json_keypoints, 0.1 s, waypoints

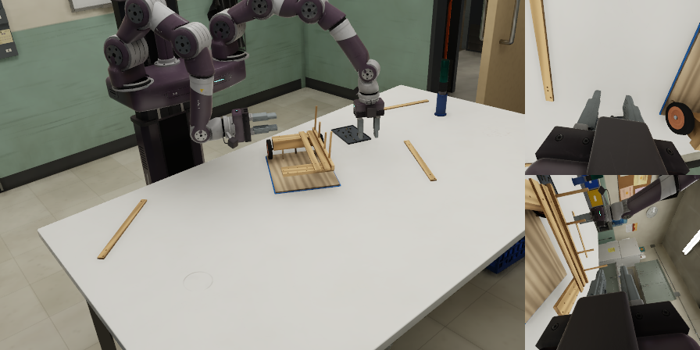R 388 96 212, 53 85 0, 1 -1 100, 28. L 469 446 78, 0 1 -100, -60 -80 -1, 42. Base. Camera 1524 -794 794, -71 52 -47, 62 78 -8
{"right": {"points": [323.5, -5.5, 211.9, 387.4, 96.2, 188.0, 387.7, 95.9, 236.0]}, "left": {"points": [468.8, 445.0, 198.4, 450.9, 420.8, 78.2, 488.0, 470.6, 78.7]}, "base": [0.0, 0.0, 0.000]}

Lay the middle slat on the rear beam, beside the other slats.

{"right": {"points": [325.1, -2.2, 211.6, 388.8, 99.5, 187.2, 389.3, 99.3, 235.2]}, "left": {"points": [469.7, 448.3, 196.1, 452.2, 423.4, 76.0, 488.9, 473.6, 76.3]}, "base": [28.2, 43.0, -0.001]}
